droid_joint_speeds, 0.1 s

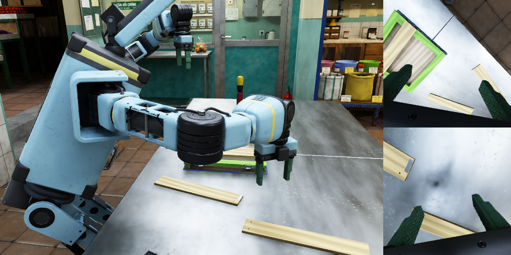R joints 117 67 -90 99 -91 87 -56, 504 -410 103, 0 1 -100, 100 -4 0, 79. L joints 139 39 -71 106 115 -115 74, 428 184 365, 0 -1 -100, 0 100 -1, 110. Torso joints 365. Base. Camera 17 -1109 563, 30 89 -34, 94 -33 -3

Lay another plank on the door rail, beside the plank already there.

[-0.04, 0.25, 0.08, -0.39, 0.03, 0.03, -1.93, 0.28, 0.00, 0.00, 0.00, 0.00, 0.00, 0.00, 0.00, 0.00, 0.000, 0.000, 0.000, 0.00]
